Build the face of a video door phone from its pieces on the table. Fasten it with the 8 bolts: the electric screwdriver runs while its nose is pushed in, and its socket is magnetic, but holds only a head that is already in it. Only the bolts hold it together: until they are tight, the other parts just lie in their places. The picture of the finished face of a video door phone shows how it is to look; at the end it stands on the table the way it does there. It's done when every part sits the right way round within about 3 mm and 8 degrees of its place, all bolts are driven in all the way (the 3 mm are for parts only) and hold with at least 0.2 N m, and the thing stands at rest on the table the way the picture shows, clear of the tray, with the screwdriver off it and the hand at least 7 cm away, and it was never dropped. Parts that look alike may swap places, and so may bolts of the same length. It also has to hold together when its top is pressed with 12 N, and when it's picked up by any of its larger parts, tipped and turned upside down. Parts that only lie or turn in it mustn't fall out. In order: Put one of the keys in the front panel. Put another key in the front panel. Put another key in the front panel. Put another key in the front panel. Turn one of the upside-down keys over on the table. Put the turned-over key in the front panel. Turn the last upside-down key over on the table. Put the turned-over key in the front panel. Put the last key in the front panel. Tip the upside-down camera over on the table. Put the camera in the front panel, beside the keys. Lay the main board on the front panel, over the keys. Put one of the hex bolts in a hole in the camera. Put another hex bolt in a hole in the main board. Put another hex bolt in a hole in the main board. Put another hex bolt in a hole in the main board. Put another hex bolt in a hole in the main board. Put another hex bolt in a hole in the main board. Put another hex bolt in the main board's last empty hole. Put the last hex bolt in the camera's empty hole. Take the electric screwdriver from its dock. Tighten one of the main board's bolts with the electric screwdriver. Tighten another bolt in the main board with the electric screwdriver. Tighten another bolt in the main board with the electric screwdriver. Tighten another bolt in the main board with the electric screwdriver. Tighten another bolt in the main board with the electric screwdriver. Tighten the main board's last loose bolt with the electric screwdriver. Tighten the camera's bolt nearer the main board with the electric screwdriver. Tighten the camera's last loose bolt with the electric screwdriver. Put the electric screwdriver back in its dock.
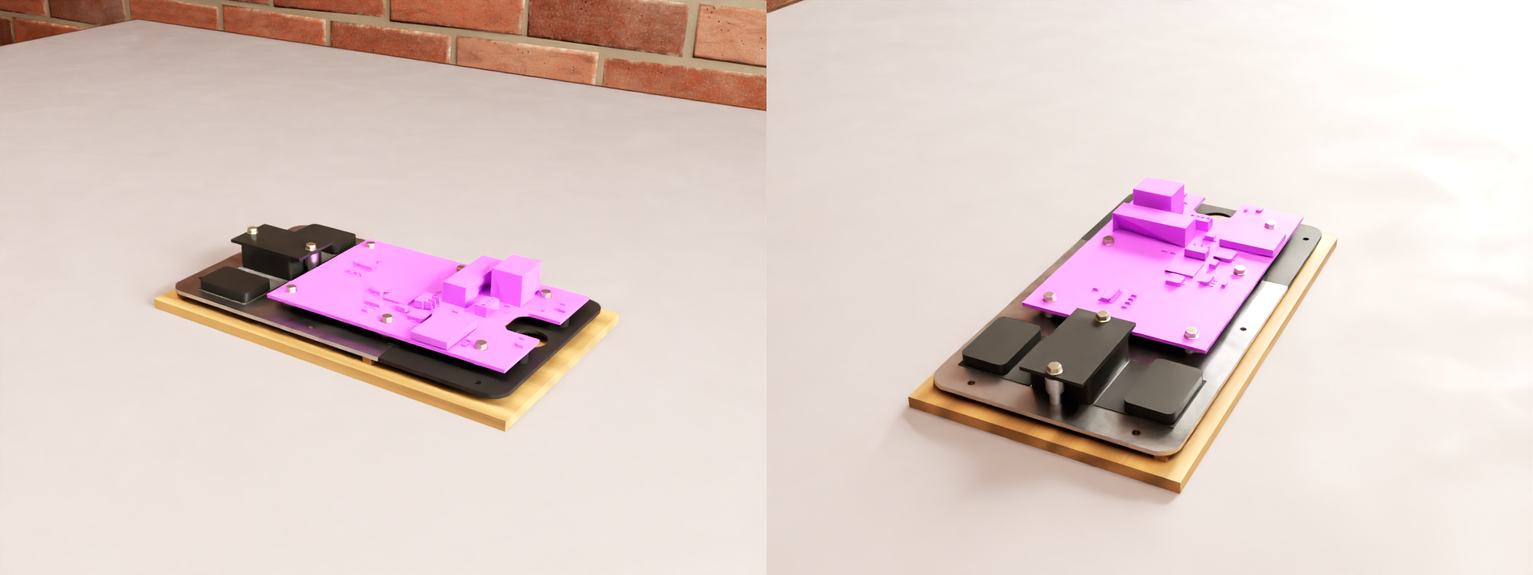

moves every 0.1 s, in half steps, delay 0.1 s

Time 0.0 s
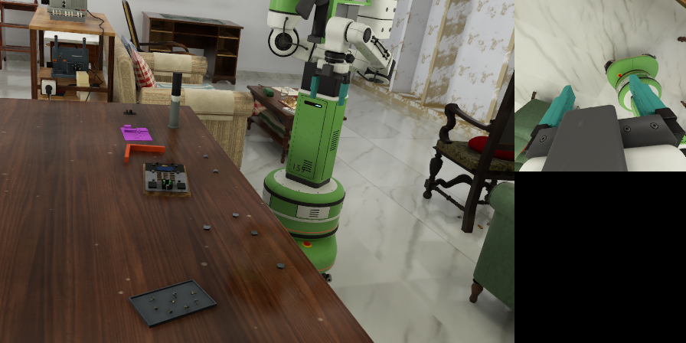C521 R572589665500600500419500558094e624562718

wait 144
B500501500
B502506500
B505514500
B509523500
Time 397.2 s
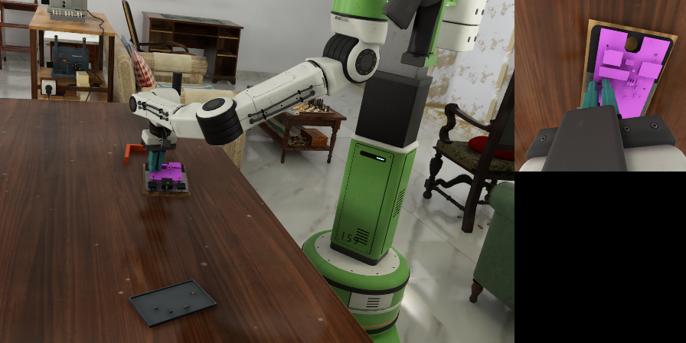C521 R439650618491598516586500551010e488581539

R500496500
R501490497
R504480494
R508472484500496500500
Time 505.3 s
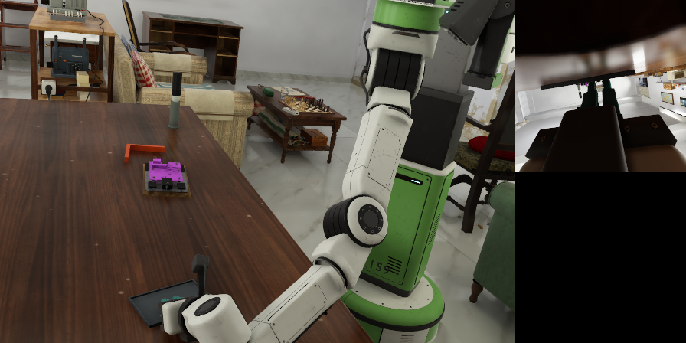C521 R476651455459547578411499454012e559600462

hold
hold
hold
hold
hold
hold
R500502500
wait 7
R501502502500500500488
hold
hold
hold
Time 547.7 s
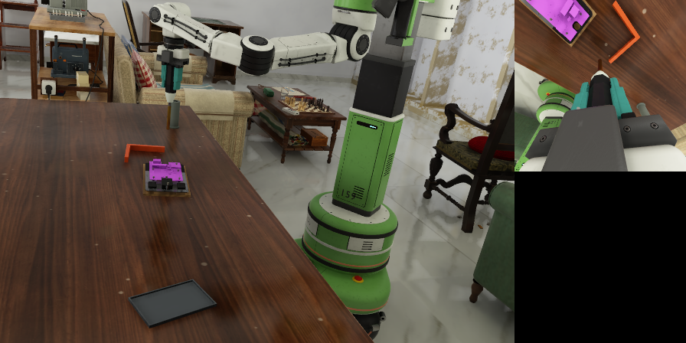C521 R441595663500600500408500538034e506551618

R501516398500472500500e540506455
R501516398500472500500
R501516398500472500500
R501514398500472500500
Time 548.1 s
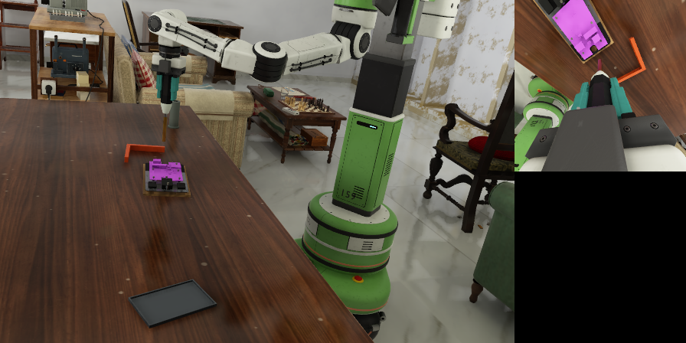C521 R442599641500600500402500519034e514553608

R500510400498472501500e529498471
R500512400498472501500
R500516400500474500500
R500520407500476500500
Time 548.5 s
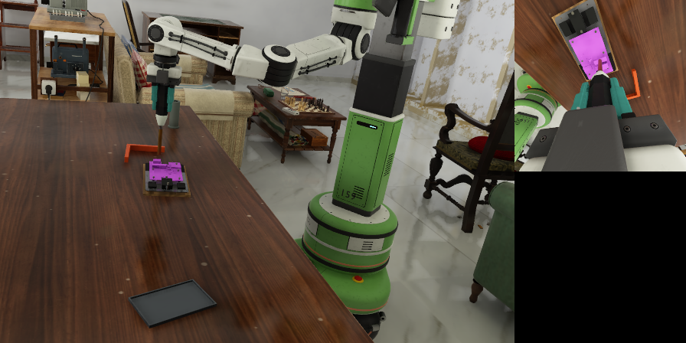C521 R442603620500600500400500498034e521554602

R500524422498478501500
R501524439498482501500
R500518459500488500500
R500512474500494500500e503496497
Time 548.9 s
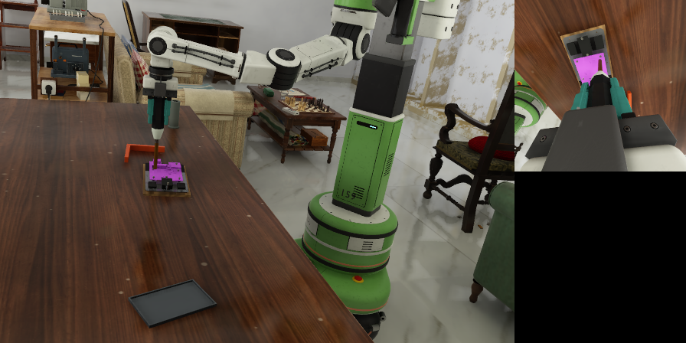C521 R442608604500600500401500483034e524556600

R500504489
hold
hold
hold
R501496502500498500500
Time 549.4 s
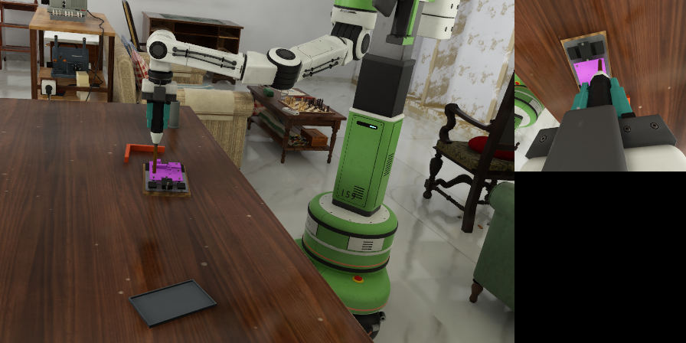C521 R442610602500600500402500482034e524555600

hold
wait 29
R500498500
R499500503
R498504505
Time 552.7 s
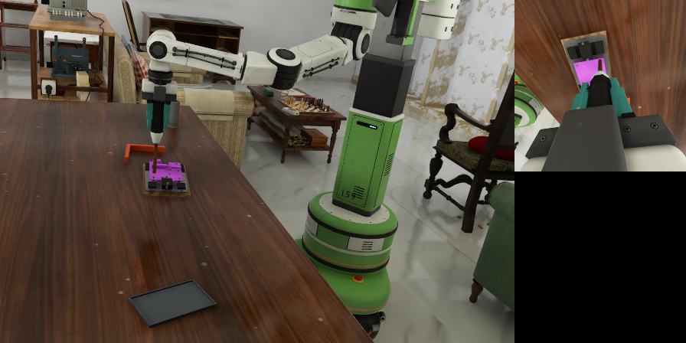C521 R442610602500600500402500481034e524555600

R499506507
R499506509
R499504509
R499504507
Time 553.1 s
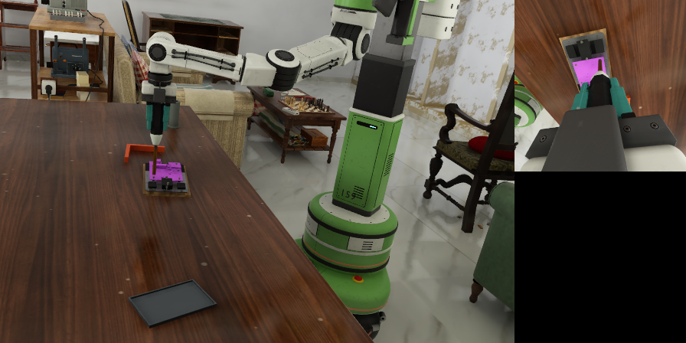C521 R442612604500600500402500481034e524556600

R500504504
R501504502
R500502500
R500502500
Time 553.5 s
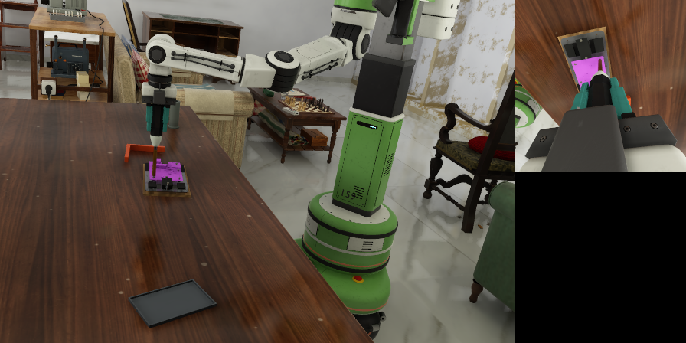C521 R441613604500600500402500481034e524557601

R501502502
R500502500
hold
R500504500
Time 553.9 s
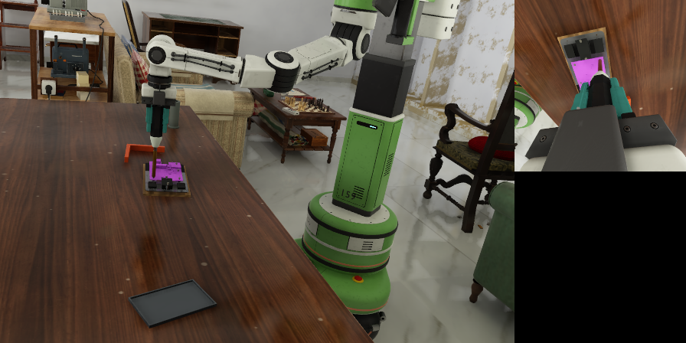C521 R441614604500600500402500481034e524558601

hold
R501506502
R501508502
hold
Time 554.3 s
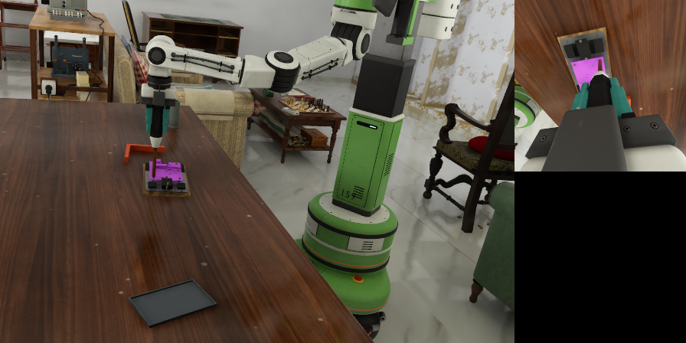C521 R441614604500600500402500481034e523558601

R500508500
R501508502
hold
hold
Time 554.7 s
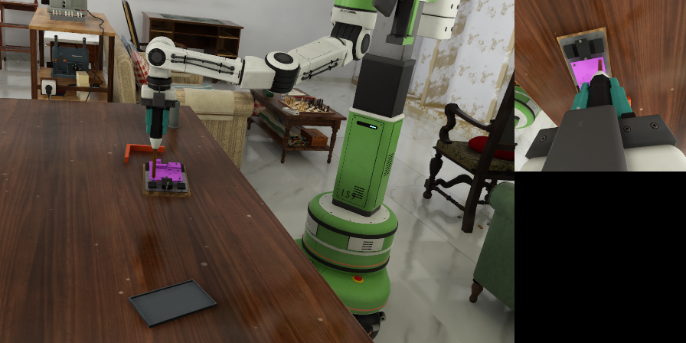C521 R441615604500600500402500481034e523558601

R502506499
hold
hold
hold
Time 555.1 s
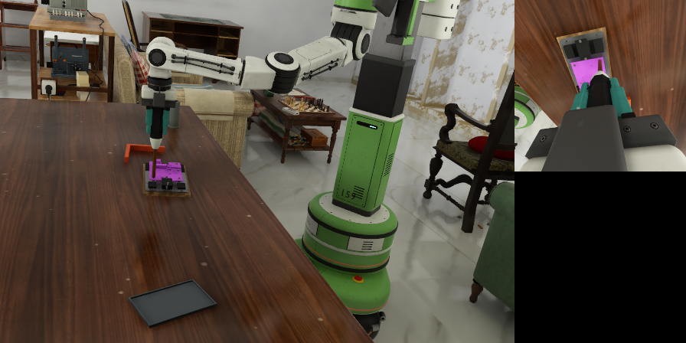C521 R441615604499600500402499481034e524558601

R500506500
hold
R501506502
hold
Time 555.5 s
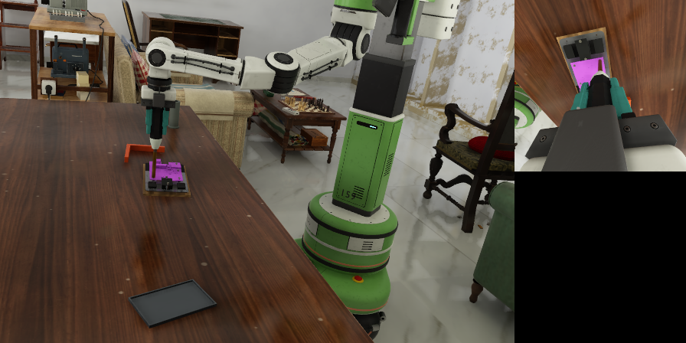C521 R441615604500600500402500481034e524558601

hold
R502506499
hold
hold
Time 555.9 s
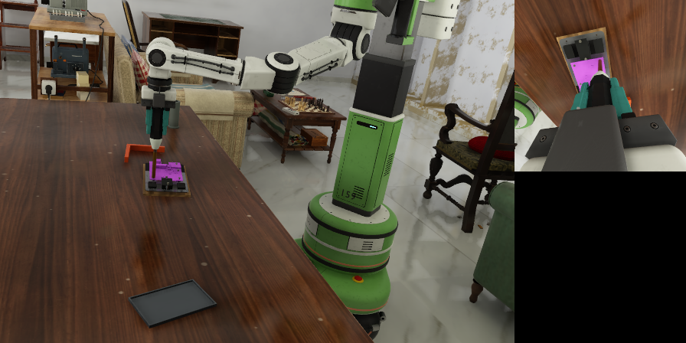C521 R441615604500600500402499481034e524559601

R501506502
hold
R500508500
hold
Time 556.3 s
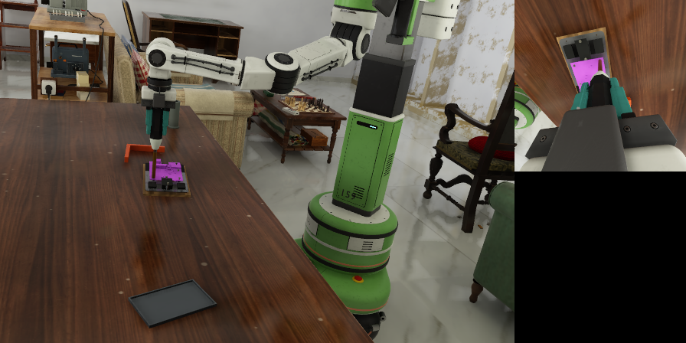C521 R441615604500600500402500481034e524559601

hold
hold
hold
hold
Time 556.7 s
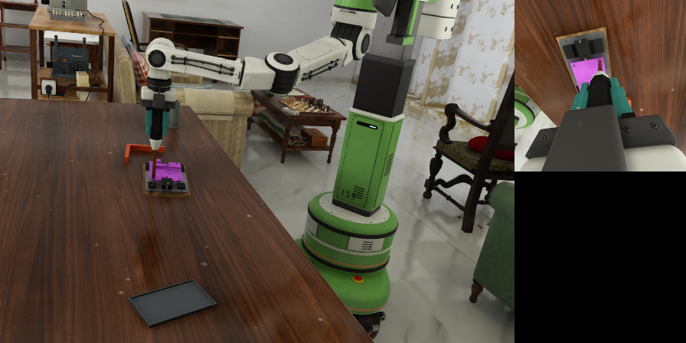C521 R441616604500600500402500481034e524559601

hold
hold
hold
hold
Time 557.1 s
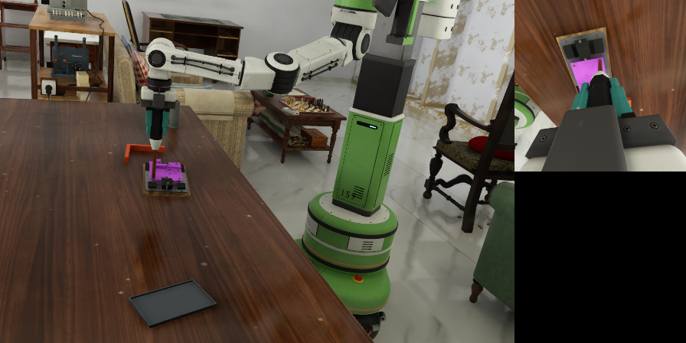C521 R441616604500600500402500481034e524559601

hold
hold
hold
hold
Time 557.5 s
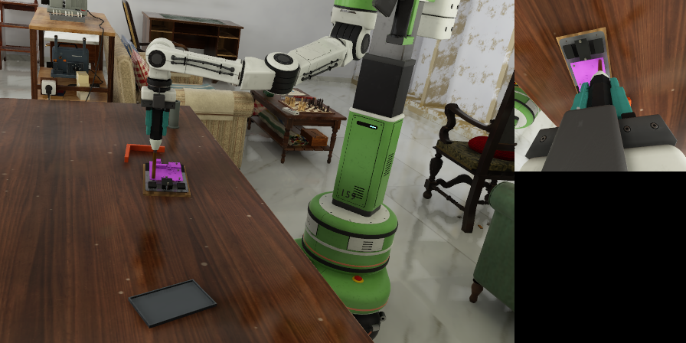C521 R441616604500600500402500480034e524559601

hold
hold
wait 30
R503504501
R502502499
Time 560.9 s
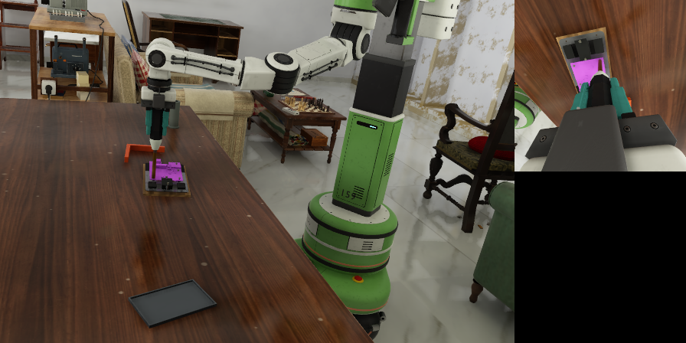C521 R441616604500600500402500481034e524559601

R502500495504500500500
R502500488510500502500
R505500481517500504500
R506502472524500505500
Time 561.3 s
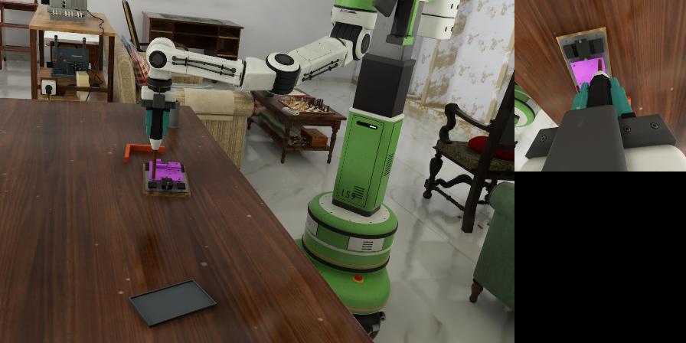C521 R442615603499600503402499481034e524559601

R508506462531500507500
R508506462531500507500
R507506465528500506500
R505502474521500504500
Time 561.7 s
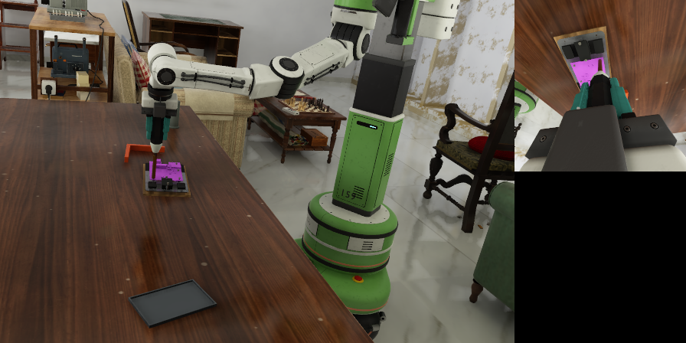C521 R443616597495598521402499480034e527561600

R504494483514500503500
R501482497503500501500
R498470510493500499500
R495464524484500498500
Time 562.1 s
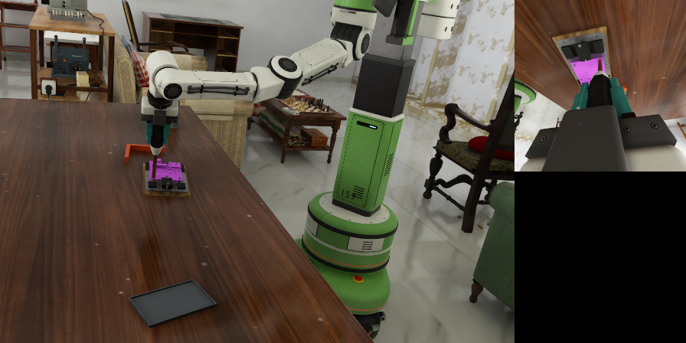C521 R444616592493594533402499480034e526561600

R493468540479500496500
R488472559474500495500e494484500
R485480573474502494500
R485488578476502495500
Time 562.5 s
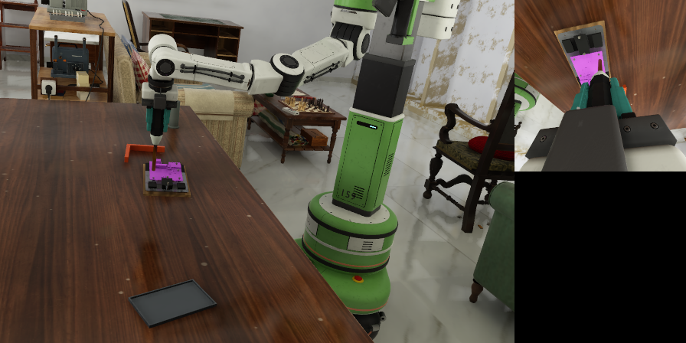C521 R442610600495598519402499480034e526559599

R487494574479500496500
R490494560483500496500
R492496544488500498500
R495498524493500499500
